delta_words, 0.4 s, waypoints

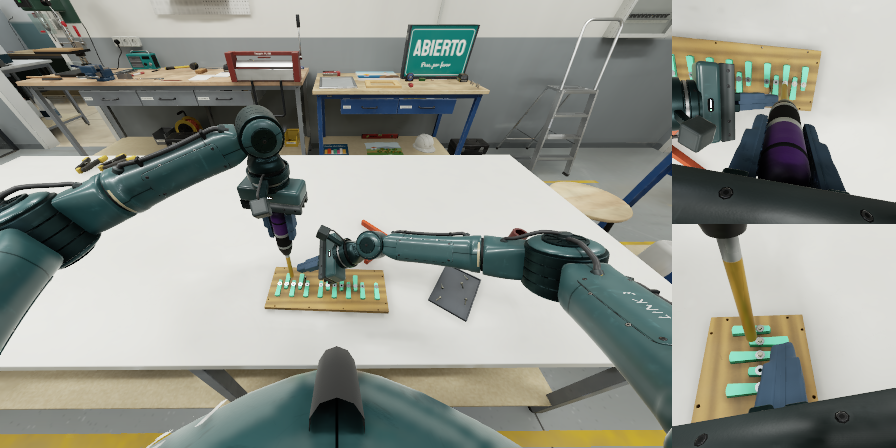R -88 494 377, -81 57 13, -1 -24 97, 0. L -112 336 349, 0 100 3, -98 0 18, 32. Base. Head 0 42. Camera 554, 0 67 74, 100 0 0

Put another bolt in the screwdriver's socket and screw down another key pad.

R up 1 near 2 tipaway 27 ccw 23 tipright 12 L left 56 up 17 near 9 tipaway 0 close 32 B500500500
